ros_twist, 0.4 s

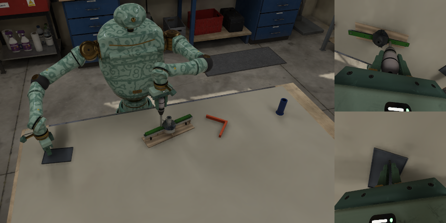R 474 -534 30, 0 -1 -100, -93 -37 0, 9. L 496 69 228, 0 -1 -100, 25 -97 0, 36. Base. Camera 1556 -194 1159, -72 20 -66, 27 96 0

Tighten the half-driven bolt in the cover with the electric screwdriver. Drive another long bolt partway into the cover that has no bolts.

right_twist: {linear: {x: 0.000, y: 0.000, z: 0.000}, angular: {x: 0.00, y: 0.00, z: 0.00}}
right_gripper: {position: 0.010}
left_twist: {linear: {x: 0.001, y: 0.000, z: -0.008}, angular: {x: 0.00, y: 0.00, z: 0.00}}
left_gripper: {position: 0.026}
cmd_vel: {linear: {x: 0.000, y: 0.000}, angular: {z: 0.000}}
